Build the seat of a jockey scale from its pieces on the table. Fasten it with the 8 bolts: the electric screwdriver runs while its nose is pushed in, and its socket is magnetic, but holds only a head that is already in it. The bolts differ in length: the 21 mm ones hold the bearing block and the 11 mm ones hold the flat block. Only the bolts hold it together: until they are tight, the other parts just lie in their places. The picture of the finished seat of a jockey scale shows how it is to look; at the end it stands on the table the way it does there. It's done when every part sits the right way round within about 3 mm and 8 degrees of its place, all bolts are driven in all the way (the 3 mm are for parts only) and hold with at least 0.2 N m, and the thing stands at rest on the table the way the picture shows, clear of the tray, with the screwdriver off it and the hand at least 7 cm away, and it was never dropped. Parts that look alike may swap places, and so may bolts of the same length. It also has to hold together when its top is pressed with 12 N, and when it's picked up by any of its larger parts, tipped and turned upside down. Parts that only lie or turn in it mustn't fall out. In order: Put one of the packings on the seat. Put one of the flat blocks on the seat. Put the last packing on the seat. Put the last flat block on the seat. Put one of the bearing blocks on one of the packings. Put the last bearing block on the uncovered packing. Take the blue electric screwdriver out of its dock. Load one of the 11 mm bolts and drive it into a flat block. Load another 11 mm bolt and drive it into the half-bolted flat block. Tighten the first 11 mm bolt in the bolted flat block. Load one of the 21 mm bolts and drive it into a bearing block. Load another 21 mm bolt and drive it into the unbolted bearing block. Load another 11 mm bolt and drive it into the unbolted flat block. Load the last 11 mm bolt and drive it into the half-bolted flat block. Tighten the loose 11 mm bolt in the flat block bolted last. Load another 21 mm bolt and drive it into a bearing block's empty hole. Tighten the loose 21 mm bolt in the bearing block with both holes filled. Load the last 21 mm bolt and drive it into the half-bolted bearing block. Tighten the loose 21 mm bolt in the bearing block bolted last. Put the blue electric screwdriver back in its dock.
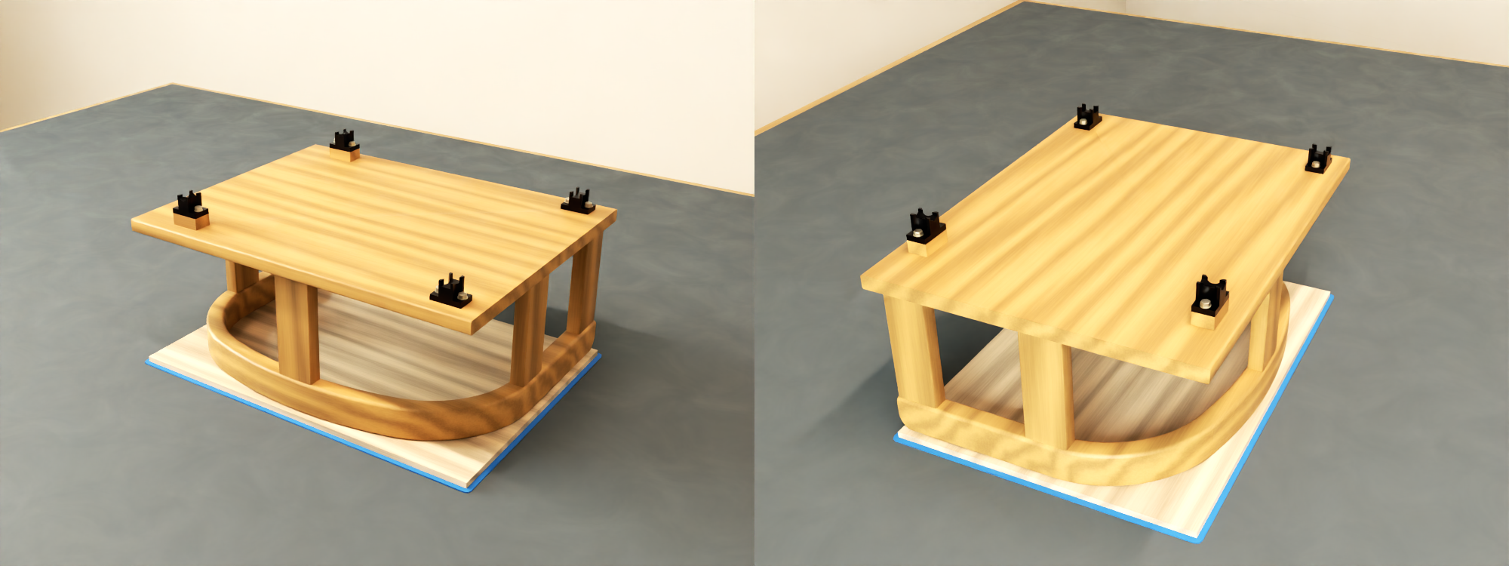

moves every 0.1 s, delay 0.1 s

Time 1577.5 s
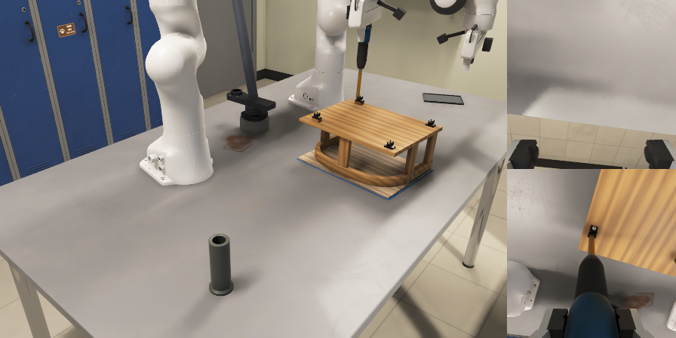C528 R578571581503600498451500413034e469490538 L670598607500600500551500586080e579488657

hold
hold
hold
hold
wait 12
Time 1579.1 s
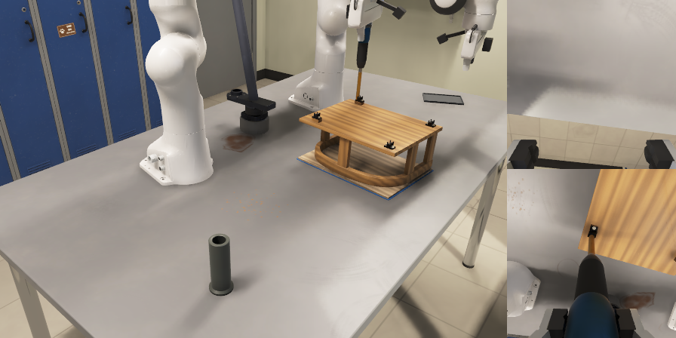C528 R578570581503600498450500413034e468489538 L670598607500600500551500586080e579488657

hold
hold
hold
hold
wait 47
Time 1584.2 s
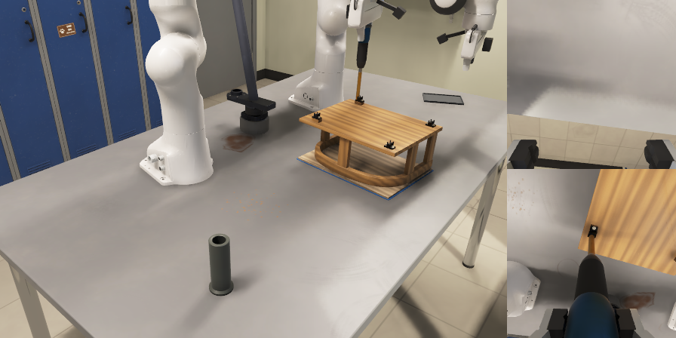C528 R578570581503600498450500413034e468489538 L670598607500600500551500586080e579488657

hold
hold
hold
hold
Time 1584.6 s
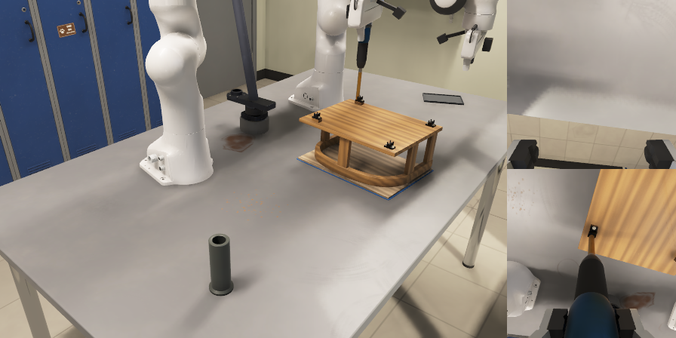C528 R578570581503600498450500413034e468489538 L670598607500600500551500586080e579488657

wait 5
R499499501
R499496501
R498493501
R497488497
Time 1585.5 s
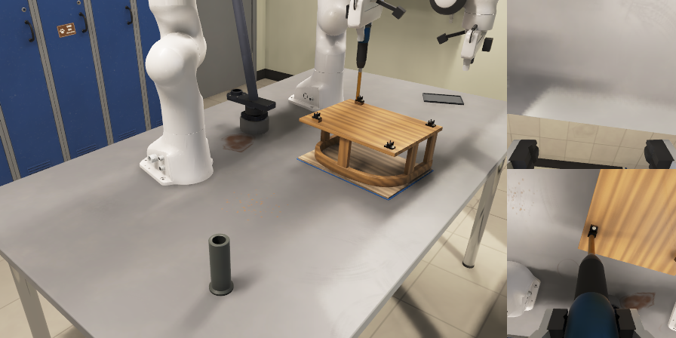C528 R578570581503600498450500413034e468489538 L670598607500600500551500586080e579488657

R494485492
R490488480
R484492470
R480495462
